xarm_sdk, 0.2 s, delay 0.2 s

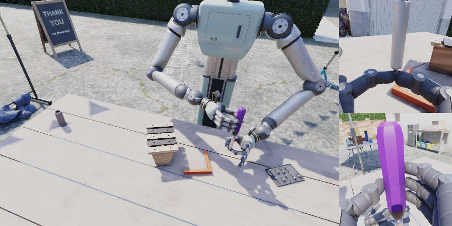R 526 138 280, 49 87 -2, 87 -49 1, 21, tips 0 -21 145, 23 18 146, 0 18 146, -23 18 146. L 530 142 122, 78 -63 2, -63 -78 0, 0, tips 0 8 129, 23 -77 145, 0 -8 131, -23 -78 145. Base. Camera 1213 65 807, -75 -24 -61, -33 94 3
right.set_servo_cartesian([525.6, 137.5, 280.0, 159.7, -88.8, 81.1])
right.set_gripper_position(142)
right.move_thumb(0.0, -20.9, 144.5)
right.move_index(23.0, 17.8, 145.8)
right.move_middle(0.0, 17.8, 146.3)
right.move_ring(-23.0, 17.9, 146.3)
left.set_servo_cartesian([530.3, 141.8, 122.1, 13.7, -89.0, 127.2])
left.set_gripper_position(0)
left.move_thumb(0.0, 8.3, 128.6)
left.move_index(23.0, -77.4, 145.0)
left.move_middle(0.0, -7.7, 130.6)
left.move_ring(-23.0, -78.0, 145.1)
base.move(0.0, 0.0, 0.0)

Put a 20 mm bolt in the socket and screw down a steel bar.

right.set_servo_cartesian([527.9, 137.0, 278.5, 164.7, -88.9, 76.0])
right.set_gripper_position(44)
right.move_thumb(0.0, 9.8, 128.7)
right.move_index(23.0, 0.7, 139.7)
right.move_middle(0.0, 0.8, 140.2)
right.move_ring(-23.0, 0.9, 140.2)
left.set_servo_cartesian([532.2, 141.3, 122.5, 13.9, -89.1, 127.0])
left.move_thumb(0.0, -7.8, 116.5)
left.move_index(23.0, -78.3, 145.0)
left.move_middle(0.0, 20.1, 105.6)
left.move_ring(-23.0, -77.7, 145.2)
base.move(-0.2, 0.0, 0.0)
